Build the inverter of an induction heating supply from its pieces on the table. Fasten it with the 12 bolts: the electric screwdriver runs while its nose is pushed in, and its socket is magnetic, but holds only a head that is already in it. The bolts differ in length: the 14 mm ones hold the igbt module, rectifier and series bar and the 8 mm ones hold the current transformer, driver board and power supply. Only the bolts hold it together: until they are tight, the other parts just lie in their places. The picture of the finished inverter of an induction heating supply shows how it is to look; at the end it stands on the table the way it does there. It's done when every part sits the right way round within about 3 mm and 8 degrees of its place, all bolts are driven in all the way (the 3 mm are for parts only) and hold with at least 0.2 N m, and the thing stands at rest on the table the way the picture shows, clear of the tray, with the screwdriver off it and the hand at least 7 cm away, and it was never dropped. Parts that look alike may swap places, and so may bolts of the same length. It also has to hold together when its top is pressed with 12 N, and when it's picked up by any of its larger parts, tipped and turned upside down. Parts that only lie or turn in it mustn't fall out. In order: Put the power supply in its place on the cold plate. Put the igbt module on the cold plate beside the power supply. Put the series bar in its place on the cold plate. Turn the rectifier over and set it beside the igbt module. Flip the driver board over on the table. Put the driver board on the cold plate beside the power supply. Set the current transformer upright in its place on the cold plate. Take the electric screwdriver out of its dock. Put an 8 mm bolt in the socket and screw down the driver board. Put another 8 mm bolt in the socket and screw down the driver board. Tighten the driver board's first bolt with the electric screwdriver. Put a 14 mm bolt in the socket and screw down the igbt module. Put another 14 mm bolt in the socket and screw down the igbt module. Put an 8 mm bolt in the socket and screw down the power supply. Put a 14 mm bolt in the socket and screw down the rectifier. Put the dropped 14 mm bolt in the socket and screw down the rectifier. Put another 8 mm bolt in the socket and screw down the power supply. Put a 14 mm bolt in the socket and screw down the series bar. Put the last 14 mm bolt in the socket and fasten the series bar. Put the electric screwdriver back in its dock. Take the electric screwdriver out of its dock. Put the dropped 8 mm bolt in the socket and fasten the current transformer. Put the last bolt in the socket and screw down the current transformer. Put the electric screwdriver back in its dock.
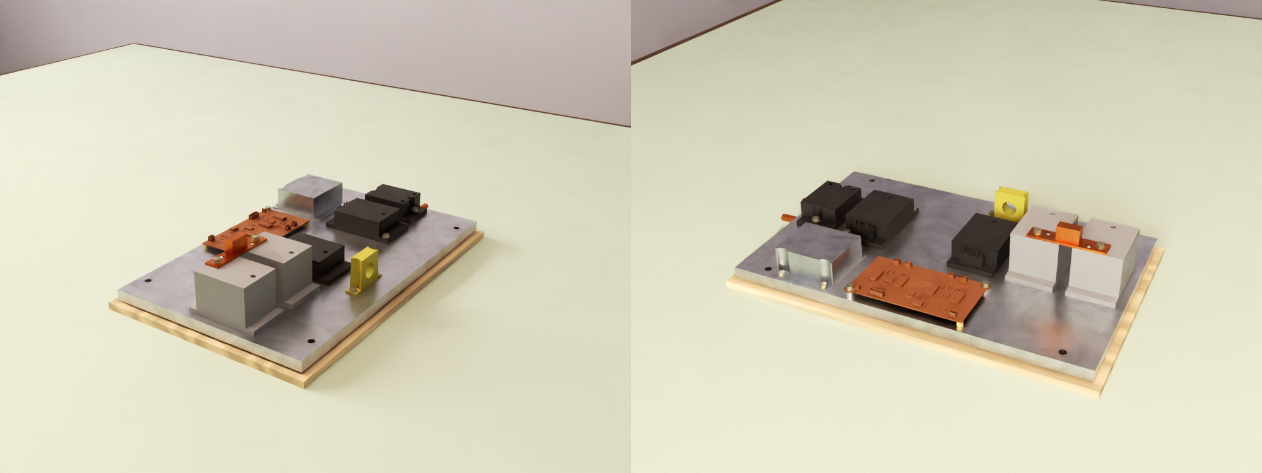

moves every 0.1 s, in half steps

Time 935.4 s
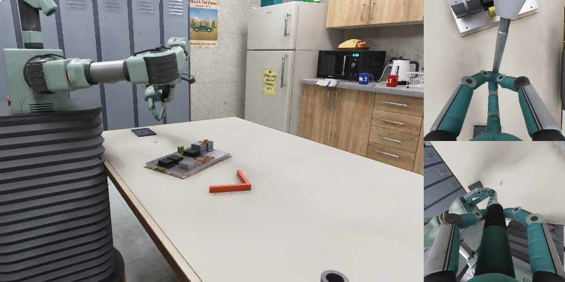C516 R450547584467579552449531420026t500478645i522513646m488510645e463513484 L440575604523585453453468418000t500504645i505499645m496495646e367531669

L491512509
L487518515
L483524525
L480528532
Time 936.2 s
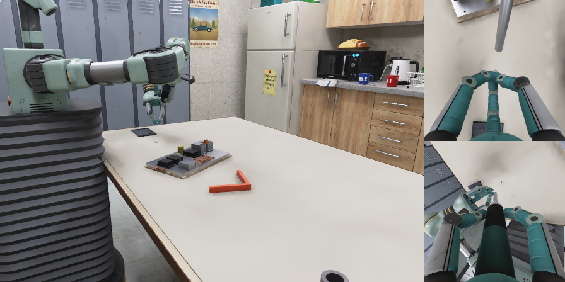C516 R450547584467579552449531420026t500478645i522513646m488510645e463513484 L436582612523585453453468418000t500504645i505500645m496495646e360535672

L496500502
hold
hold
hold
Rm530481476
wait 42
Ri463476469 L502494494
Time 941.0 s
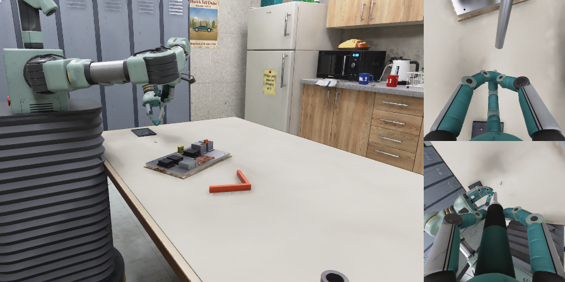C516 R450547584467579552449531420026t500478645i522513646m488510645e463513484 L436583612523585453453468418000t500504645i505500645m496495646e360535672

L505488489
L509480480
L513476475
L512474472
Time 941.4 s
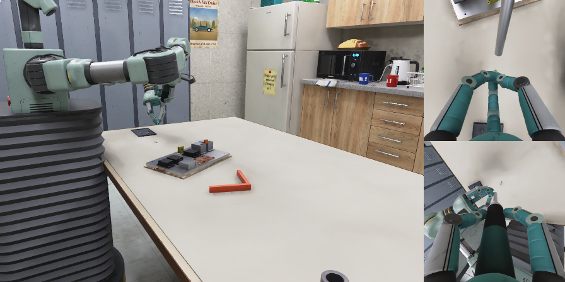C516 R450547584467579552449531420026t500478645i522513646m488510645e463513484 L438581610523585453453468418000t500504645i505500645m496495646e362534671

L512474472
L511476478
L507478483
hold
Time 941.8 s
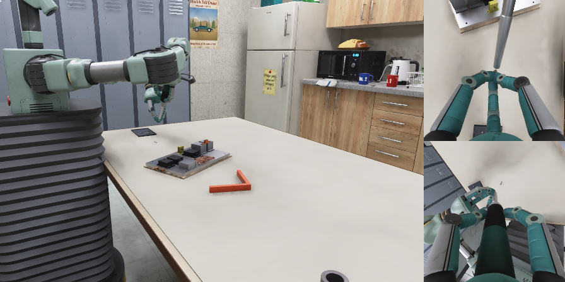C516 R450547584467579552449531420026t500478645i522513646m488510645e463513484 L440577606523585454453468418000t500504645i505500645m496495646e365532669

L500488493
L500494497
hold
hold
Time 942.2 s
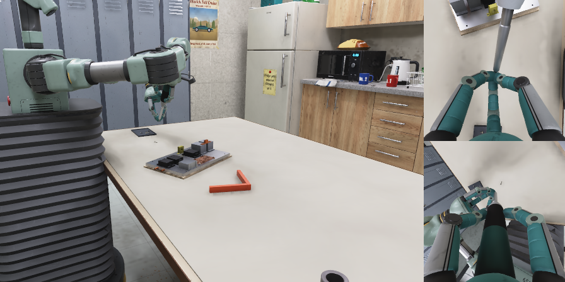C516 R450547584467579552449531420026t500478645i522513646m488510645e463513484 L440576605523585453453468418000t500504645i505500645m496495646e366532669

hold
hold
hold
hold
Rm530481475
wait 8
L497494498
hold
L498492496
hold
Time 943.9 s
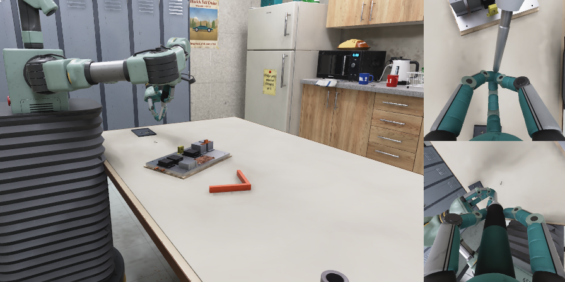C516 R450547584467579552449531420026t500478645i522513646m488510645e463513484 L440576605523585453453468418000t500504645i505500645m496495646e366531669

L500494497
hold
L498494499
hold
Rt499528484
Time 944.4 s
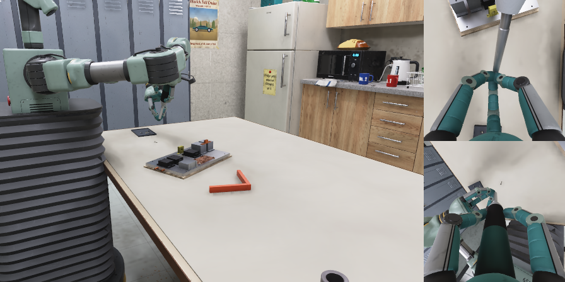C516 R450547584467579552449531420026t500478645i522513646m488510645e463513484 L440575605523585454453468418000t500504645i505500645m496495646e366531669

Rt499528484 L496496499
Rt499528484 L495496497
Rt499528484 L497498498
L500498497
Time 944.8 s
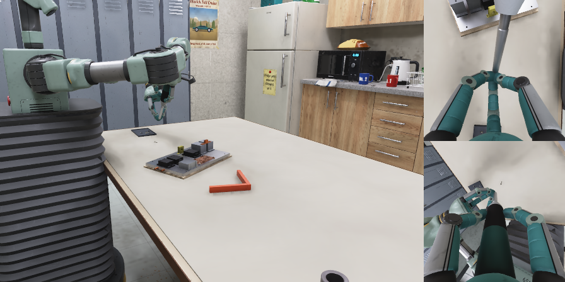C516 R450547584467579552449531420026t500478645i522513646m487510645e463513484 L440575605523585454453468418000t500504645i505500645m496495646e366531669

hold
L500498500
L499496502
L498496503
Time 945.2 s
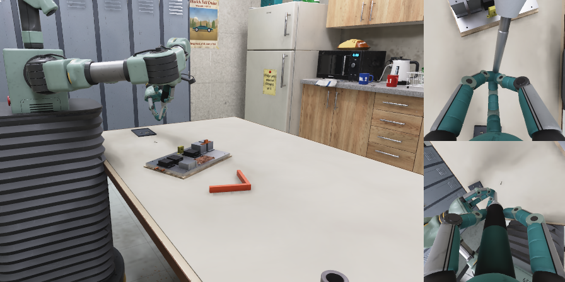C516 R450547584467579552449531420026t500478645i522513646m488510645e463513484 L441575605523585453453468418000t500504645i505500645m496495646e367531669

L495496504
L494496501
L494498498
L495498497
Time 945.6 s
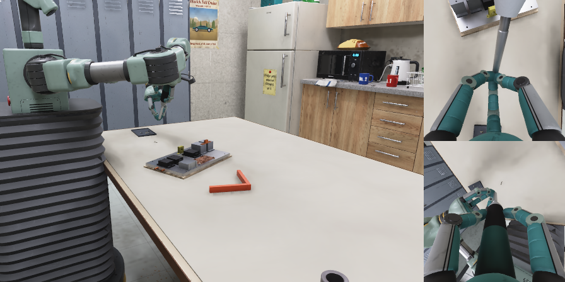C516 R450547584467579552449531420026t500478645i522513646m488510645e463513484 L440575605523585453453468418000t500504645i505500645m496495646e366531669

L498500496
R498494499498500499500 L500500497
L501500498
R498494499 L500496500
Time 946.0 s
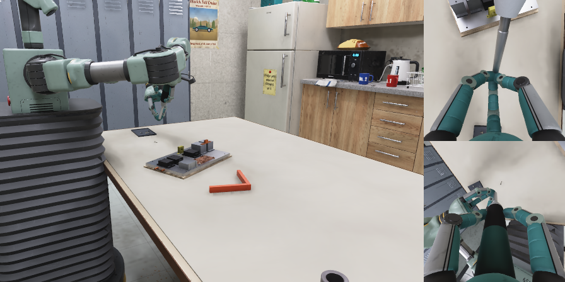C516 R450547584467579552449531420026t500478645i522513646m488510645e463513484 L440575605523585453453468418000t500504645i505500645m496495646e367531669

hold
L497494500
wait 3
L496500502
L494504505
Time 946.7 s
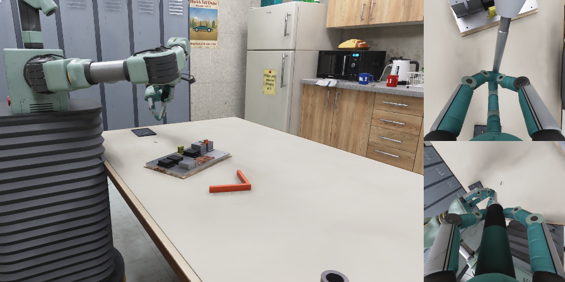C516 R450547584467579552449531420026t500478645i522512646m488510645e463513484 L440575605523585453453468418000t500504645i505500645m496495646e367531669

L493510507
L489516512
L485522521
L481526531
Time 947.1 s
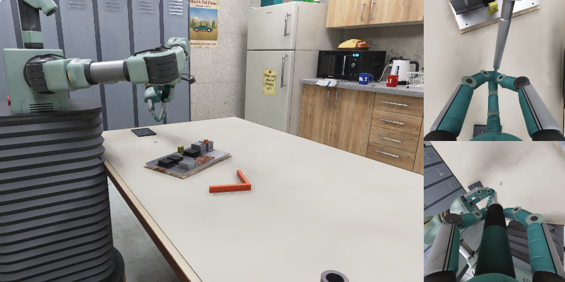C516 R450547583467579552449531420026t500478645i522513646m488510645e463513484 L439577607523585453453468418000t500504645i505500645m496495646e365532670

L478532538
L478528536
L484520526
hold
